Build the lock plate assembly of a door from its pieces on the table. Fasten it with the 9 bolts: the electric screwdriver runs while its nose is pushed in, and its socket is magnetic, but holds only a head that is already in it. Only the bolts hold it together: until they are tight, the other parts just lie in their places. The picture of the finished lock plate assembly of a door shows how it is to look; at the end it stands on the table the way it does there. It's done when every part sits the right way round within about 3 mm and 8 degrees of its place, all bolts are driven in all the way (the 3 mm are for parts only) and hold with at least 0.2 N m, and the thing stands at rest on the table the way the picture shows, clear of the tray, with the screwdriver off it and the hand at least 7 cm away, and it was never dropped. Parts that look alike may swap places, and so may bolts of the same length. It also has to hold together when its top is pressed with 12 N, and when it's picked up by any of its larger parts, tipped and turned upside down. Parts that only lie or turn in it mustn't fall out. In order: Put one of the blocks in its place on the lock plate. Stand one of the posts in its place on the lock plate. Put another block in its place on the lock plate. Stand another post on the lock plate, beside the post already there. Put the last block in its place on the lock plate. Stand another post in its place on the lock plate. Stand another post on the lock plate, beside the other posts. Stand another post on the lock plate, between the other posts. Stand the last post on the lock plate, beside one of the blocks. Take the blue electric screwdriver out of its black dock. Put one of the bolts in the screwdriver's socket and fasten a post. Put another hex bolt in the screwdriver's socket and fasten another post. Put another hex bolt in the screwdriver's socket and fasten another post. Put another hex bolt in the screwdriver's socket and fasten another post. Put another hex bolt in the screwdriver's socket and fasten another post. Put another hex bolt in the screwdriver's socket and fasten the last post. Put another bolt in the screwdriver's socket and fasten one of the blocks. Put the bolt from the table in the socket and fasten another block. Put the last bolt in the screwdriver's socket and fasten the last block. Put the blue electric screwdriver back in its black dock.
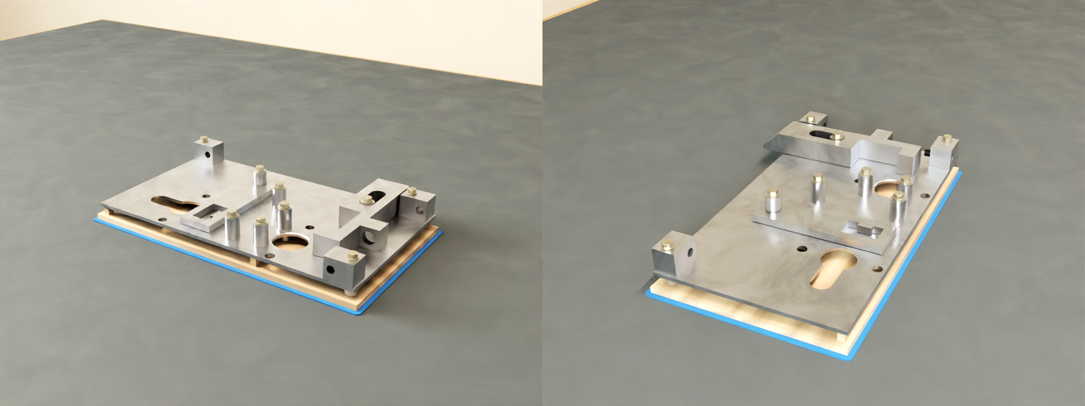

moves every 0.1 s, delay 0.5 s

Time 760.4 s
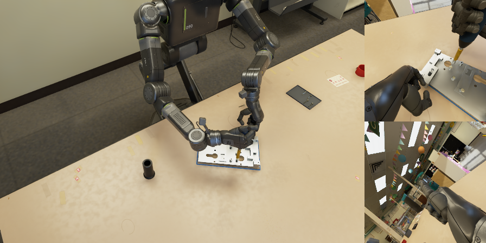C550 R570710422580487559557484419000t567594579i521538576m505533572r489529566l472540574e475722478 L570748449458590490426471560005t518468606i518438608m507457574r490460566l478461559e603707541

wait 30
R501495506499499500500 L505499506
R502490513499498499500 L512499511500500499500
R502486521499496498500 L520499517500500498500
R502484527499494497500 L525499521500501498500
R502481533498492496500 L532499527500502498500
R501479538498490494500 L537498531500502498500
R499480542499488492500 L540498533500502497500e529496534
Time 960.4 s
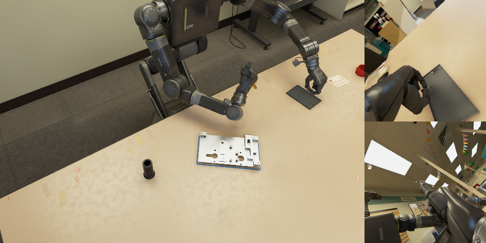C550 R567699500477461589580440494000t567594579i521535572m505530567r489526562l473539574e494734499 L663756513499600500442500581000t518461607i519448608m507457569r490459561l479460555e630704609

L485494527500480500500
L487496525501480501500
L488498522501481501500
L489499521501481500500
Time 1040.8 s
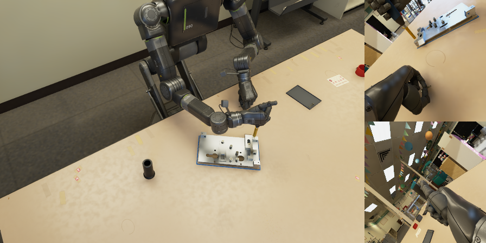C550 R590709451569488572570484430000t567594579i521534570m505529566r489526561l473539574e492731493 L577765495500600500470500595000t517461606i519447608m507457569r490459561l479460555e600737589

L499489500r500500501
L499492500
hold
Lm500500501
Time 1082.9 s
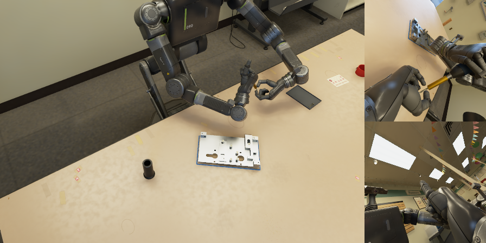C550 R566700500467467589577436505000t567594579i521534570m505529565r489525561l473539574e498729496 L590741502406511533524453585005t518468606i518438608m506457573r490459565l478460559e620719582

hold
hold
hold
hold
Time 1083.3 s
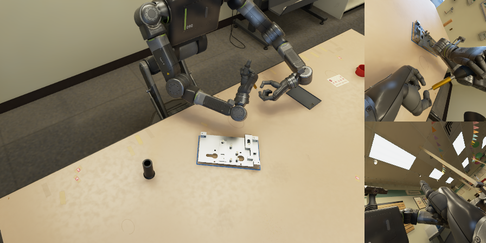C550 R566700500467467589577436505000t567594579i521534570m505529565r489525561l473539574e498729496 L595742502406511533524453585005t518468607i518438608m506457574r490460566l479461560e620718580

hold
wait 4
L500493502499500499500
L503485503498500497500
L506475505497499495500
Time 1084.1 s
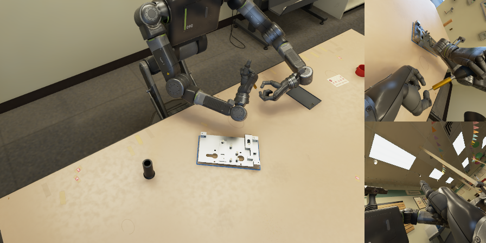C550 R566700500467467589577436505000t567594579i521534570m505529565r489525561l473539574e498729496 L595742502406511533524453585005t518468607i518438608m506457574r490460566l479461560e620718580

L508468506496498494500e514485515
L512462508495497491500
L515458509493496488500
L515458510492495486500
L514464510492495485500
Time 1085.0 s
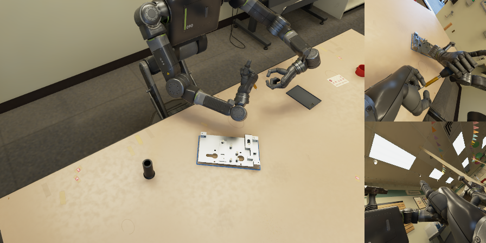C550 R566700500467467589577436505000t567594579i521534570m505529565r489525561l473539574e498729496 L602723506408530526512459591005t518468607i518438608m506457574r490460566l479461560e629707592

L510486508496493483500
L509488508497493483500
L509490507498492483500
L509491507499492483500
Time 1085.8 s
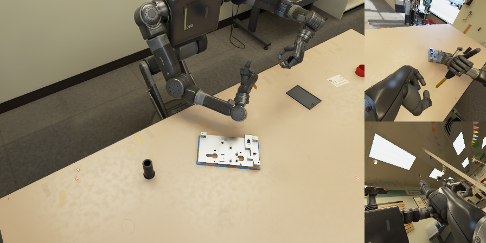C550 R566700500467467589577436505000t567594579i521534570m505529565r489525561l473539574e498729496 L613708512431572503478475594005t518468607i518438608m506457574r490460566l479461560e635693609

L509496508503491484500
L509495508503491484500
L510496508503491484500
L512497508504491484500
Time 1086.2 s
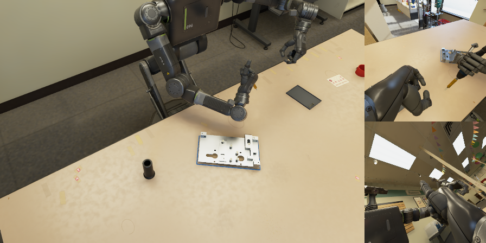C550 R566700500467467589577436505000t567594579i521534570m505529565r489525561l473539574e498729496 L618706514450587495462483591005t518468607i518438608m506457574r490460566l479461560e636688613

L514498510505491485500
L516497511505491486500
L520498514504492489500
L524498515503494492500
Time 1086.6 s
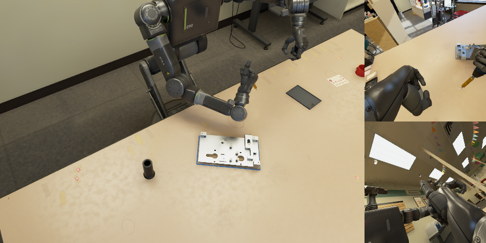C550 R566700500467467589577436505000t567594579i521534570m505529565r489525561l473539574e498729496 L623705517473596494447491584005t518468607i518438608m506457574r490460566l479461560e637685614

L518499512502497495500
hold
L499499501
hold
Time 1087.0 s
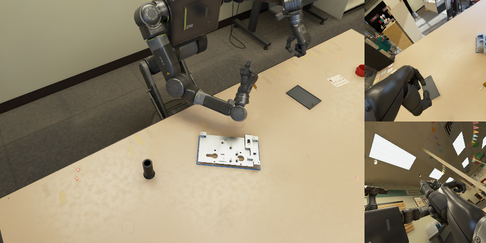C550 R566700500467467589577436505000t567594579i521534570m505529565r489525561l473539574e498729496 L629705521492600497437497577005t518468607i518438608m506457574r490460566l479461560e637684613

hold
hold
R497498499
R493498491498501501500
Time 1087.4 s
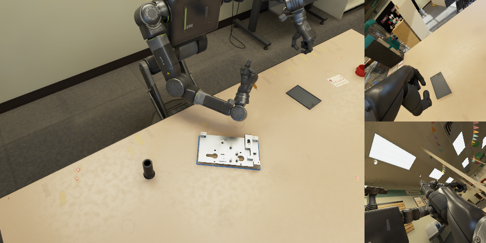C550 R566700500467467589577436505000t567594579i521534570m505529565r489525561l473539574e498729496 L637705526500600500432500574005t518468607i518438608m506457574r490460566l479461560e637681617

R486498476496503505500
R478497461493506509500
R469495449492509512500e467495475
R460490441491511515500e461493474
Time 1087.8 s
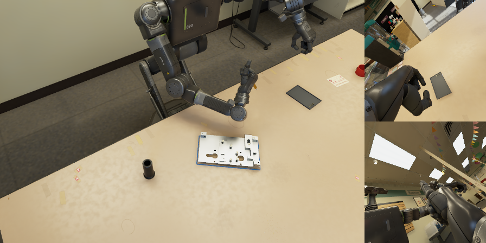C550 R566700500467467589577436505000t567594579i521534570m505529565r489525561l473539574e498729495 L637705526500600500432500574005t518468607i518438608m506457574r490460566l479461560e637681617

R453485438490513517500
R449479439490514518500e453485473
R448475444492515517500
R450473452493514515500e458483482
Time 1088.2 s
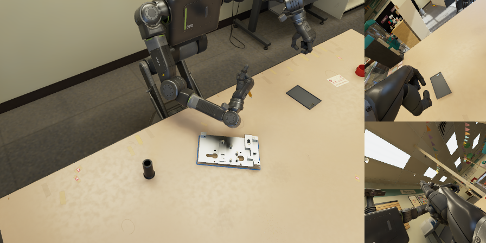C550 R558700485478471593585447503000t567594579i521534570m505529565r489525561l473539574e488728487 L637705526500600500432500574005t518468607i518438608m506457574r490460566l479461560e637681617

R456474463494513513500
R466478474495510510500e473486491
R478485485497506506500
R490492494498503502500
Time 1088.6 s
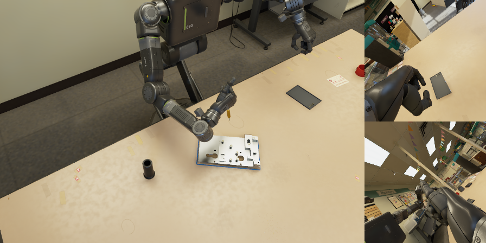C550 R539693460504481598595471490000t567594579i521534570m505529565r489525561l473539573e468722476 L637705525500600500432500574005t518468607i518438608m506457574r490460566l479461560e636681618

hold
hold
hold
hold
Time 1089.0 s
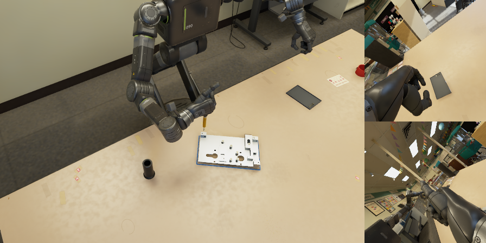C550 R526685448521489597596484478000t567594579i521534570m505529565r489525561l473539573e457717472 L637705525500600500432500574005t518468607i518438608m506457574r490460566l479461560e636681618

hold
hold
hold
R505498498500501500500
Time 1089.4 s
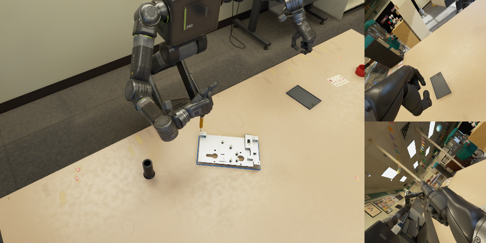C550 R525684447523490597596484476000t567594579i521534570m505529565r489525561l473539573e456716472 L637705525500600500432500574005t518468607i518438608m506457574r490460566l479461560e636681618

R512498495500503500500
R520498492499505501500
R526499490499506501500
R534498487499509500500
R541499484499511500500
R545498482499514500500
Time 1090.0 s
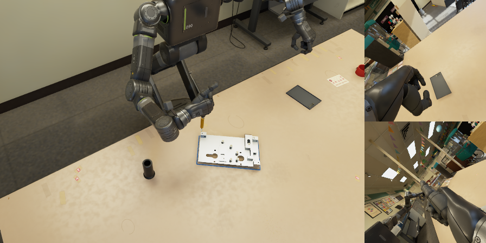C550 R527684446524489596595484474000t567594579i521534570m505529565r489525561l473539573e457716472 L637705525500600500432500574005t518468607i518438608m506457574r490460566l479461560e636681618

R548499482499516500500
R548500481500518500500
R545501481500519500500
R543502482500520500500
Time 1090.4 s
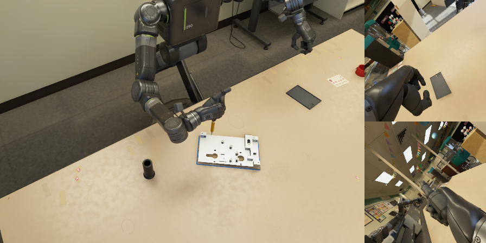C550 R542684439535490593592485463000t567594579i521534570m505529565r489525561l473539573e466714470 L637705525500600500432500574005t518468607i518438608m506457574r490460566l479461560e636681618

R541502482499520500500
R538504482499520501500
R535507482500521501500e513506507
R531508483500521500500
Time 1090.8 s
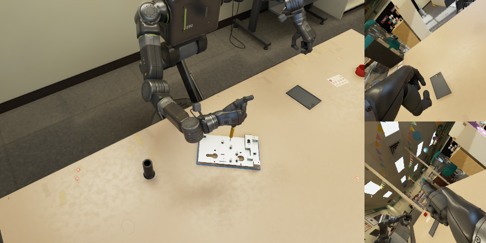C550 R560685432553489584582484446000t567594579i521534570m505529565r489525561l473539573e474713470 L637705525500600500432500574005t518468607i518438608m506457574r490460566l479461560e636681618

R528509484500521500500
R525511485500520500500 L499498500
R523516486500520500500
R517521489500516500500
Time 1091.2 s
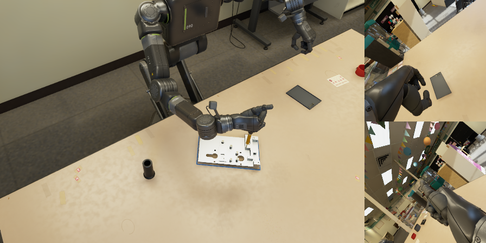C550 R580687422577490563562484423000t567594579i521534570m505529565r489525561l473539573e484714473 L637705526500600500432500574005t518468607i518438608m506457574r490460566l479461560e636681618

R510523493500512501500
R503521497500507501500i501501495
R500517499
R499510500
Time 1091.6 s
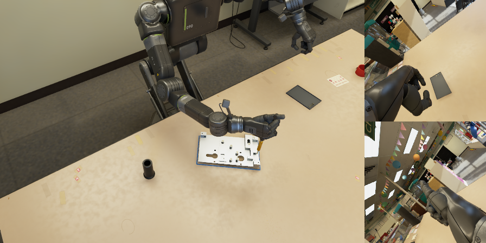C550 R591692416590489543541484410000t567594579i521534570m505529565r489525561l473539573e489716476 L637705526500600500432500574005t518468607i518438608m506457574r490460566l479461560e637681618

hold
hold
hold
hold
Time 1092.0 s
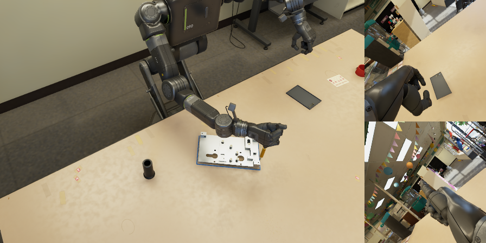C550 R595702412595489529528484405000t567594579i522534569m505529565r489525561l473539573e495720482 L637705525500600500432500574005t518468607i518438608m506457574r490460566l479461560e637682617

hold
hold
hold
hold
hold
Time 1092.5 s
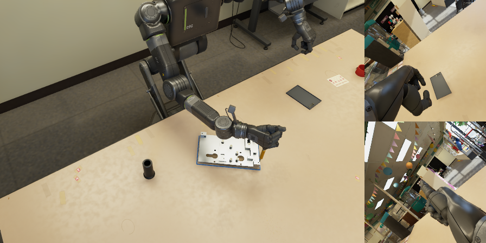C550 R595703412595489529528484405000t567594579i522534569m505529565r489525561l473539573e496720483 L637705525500600500432500574005t518468607i518438608m506457574r490460566l479461560e637682617

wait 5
L496498496
L491498488500499500500e503505482
L486499479
L483501471500499501500
L480502465500498501500
L478503460500497501500
L475506456499497501500
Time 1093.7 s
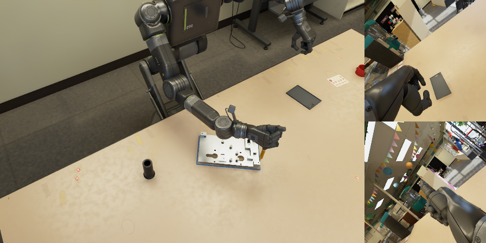C550 R595703412595490529528484405000t567594579i522534569m505529565r489525561l473539573e496720483 L636705523500600500432500573005t518468607i518438608m506457574r490460566l479461560e637683614

L473509455499497501500
L474513455499497501500
L476518455499496501500
L477521455498496501500e482510459
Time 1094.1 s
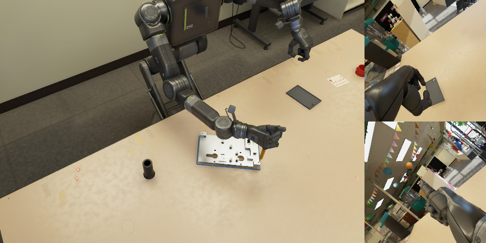C550 R595703412595489529528485405000t567594579i522534569m505529565r489525561l473539573e496720483 L628706509498600500430499571005t518468607i518438608m506457574r490460566l479461560e637689595

L477523457498497501500
L477525459498497501500
L476528461499497501500
L477529461499498501500
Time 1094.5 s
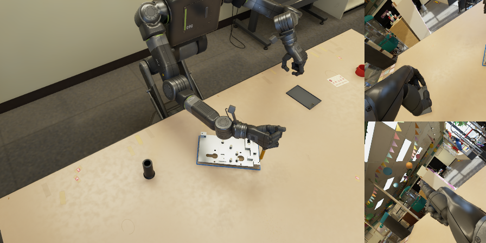C550 R595703412595489529528485405000t567594579i522534569m505529565r489525561l473539573e496720483 L618712489496600499427498568005t518468607i518438608m506457574r490460566l479461560e632694574

L478530462499498501500
L479530465
L481527469498499500500e477505477
L484525474
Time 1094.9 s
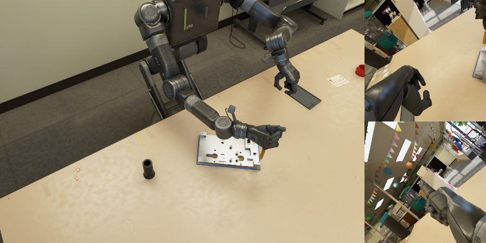C550 R595704412595489529528485405000t567594579i522534569m505529565r489525561l473539573e496720483 L608723471494600498424497564005t518468607i518438608m506457574r490460566l479461560e622699558

L488521478
L491517482
L493513485
L495508491
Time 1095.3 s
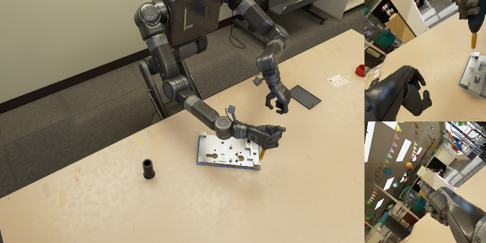C550 R595704412595489529528485405000t567594579i522534569m505529565r489525561l473539573e496720483 L600734458493600497422496563005t518468607i518438608m506457574r490460566l479461560e614702549

L497503497
hold
L500499501
hold
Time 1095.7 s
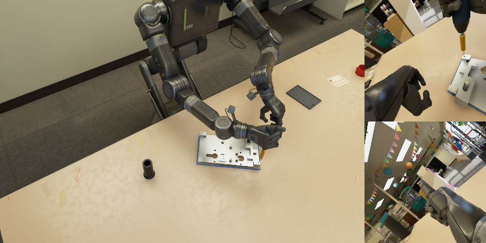C550 R595703412595489529528485405000t567594579i522534569m505529565r489525561l473539573e495720483 L595743447493600496422497563005t518468607i518438608m506457574r490460566l479461560e604703540

hold
hold
hold
hold
hold
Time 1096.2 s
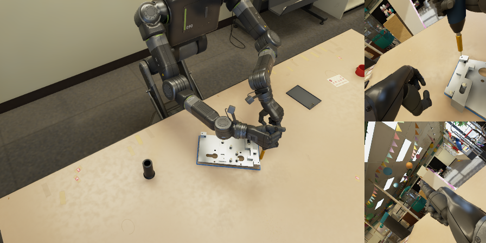C550 R595703412595489529528484405000t567594579i522534569m505529565r489525561l473539573e495720483 L594745446493600496422497563005t518468607i518438608m506457574r490460566l479461560e603703540

hold
hold
hold
hold
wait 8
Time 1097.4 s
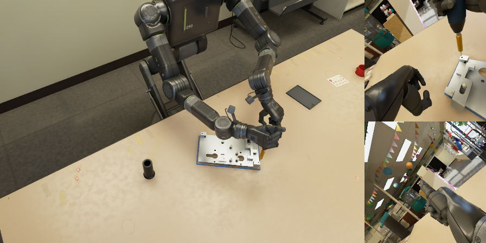C550 R595703412595489529528485405000t567594579i522534569m505529565r489525561l473539573e496720483 L594745446493600496422497563005t518468607i518438608m506457574r490460566l479461560e603703540

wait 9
R499499502
R499500502
R498501502
R498501502
R499501502
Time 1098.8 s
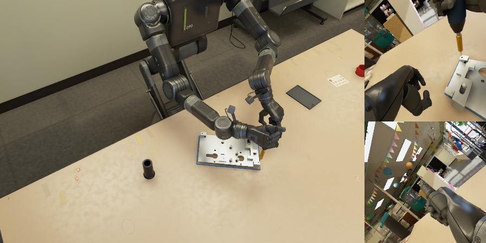C550 R595703412595489529528485405000t567594579i522534569m505529565r489525561l473539573e496720483 L594745446493600496422497563005t518468607i518438608m506457574r490460566l479461560e603703540

R500501502
R500501503m500503493
R499501502
hold
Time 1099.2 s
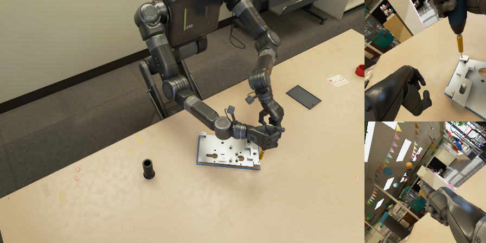C550 R594705412595489529528485405000t567594579i522534569m505529565r489525561l473539573e495721483 L594745446493600496422497563005t518468607i518438608m506457574r490460566l479461560e603703540

R500499501
hold
hold
hold
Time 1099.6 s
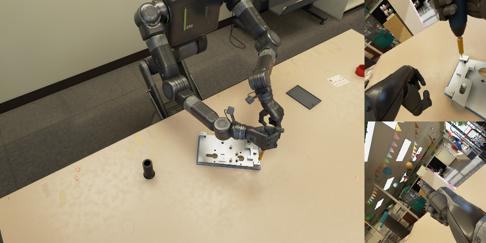C550 R594706413595489529528484405000t567594579i522534569m505529565r489525561l473539573e495721484 L594745446493600496422497563005t518468607i518438608m506457574r490460566l479461560e603703540

hold
hold
hold
hold
hold
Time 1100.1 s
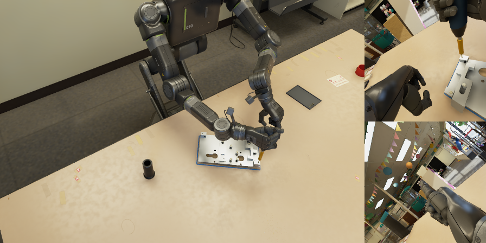C550 R594706413595489529528484405000t567594579i522534569m505529565r489525561l473539573e495721484 L594745446493600496422497563005t518468607i518438608m506457574r490460566l479461560e603703540

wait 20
R500499501
R500502502
R500505502
R499506501
R500504501
R500502501
R500501502
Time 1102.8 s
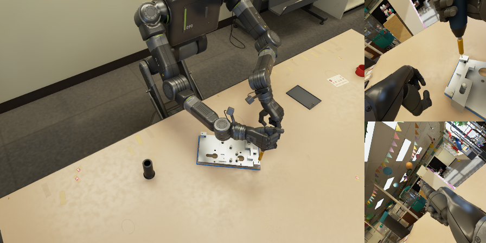C550 R595707413595489529528484405000t567594579i522534569m505529564r489525561l473539573e496721484 L594745446493600496422497563005t518468607i518438608m506457574r490460566l479461560e603703540

R500500502
R500500502
R500500501
R499500501
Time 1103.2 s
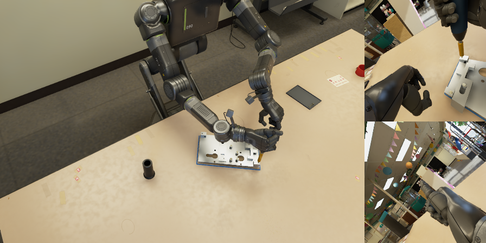C550 R594710413595489529528484405000t567594579i522534569m505529564r489525561l473539573e496721485 L594745446493600496422497563005t518468607i518438608m506457574r490460566l479461560e603703540

R500500501
hold
hold
L500499501
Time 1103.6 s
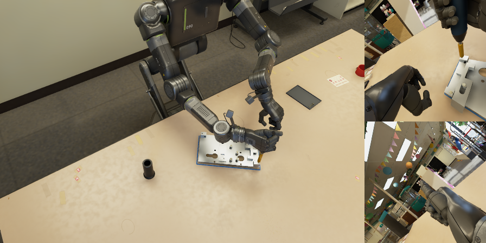C550 R594710413595489530528484405000t567594579i522534569m505529564r489525560l473539573e497721485 L594745446493600496422497563005t518468607i518438608m506457574r490460566l479461560e603703540

hold
hold
hold
hold
